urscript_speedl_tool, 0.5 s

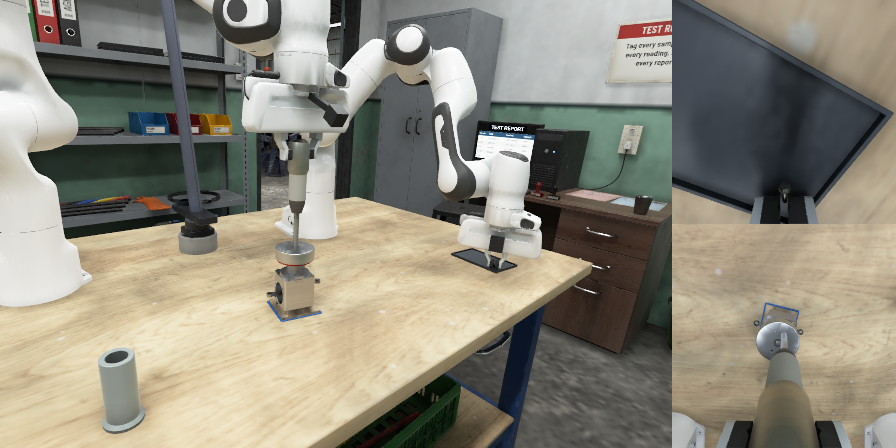R -61 77 691, -1 100 0, -75 0 -66, 37. L 436 369 966, 0 100 0, 88 0 -48, 4. Camera 389, 1 28 96, 100 -5 0

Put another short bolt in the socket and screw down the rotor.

speedl(in_tool([0.000, 0.000, 0.000, 0.00, 0.00, 0.00]), a=5) # right
rq_move(167) # right
speedl(in_tool([0.012, 0.002, 0.001, 0.00, 0.00, 0.00]), a=5) # left
rq_move(225) # left
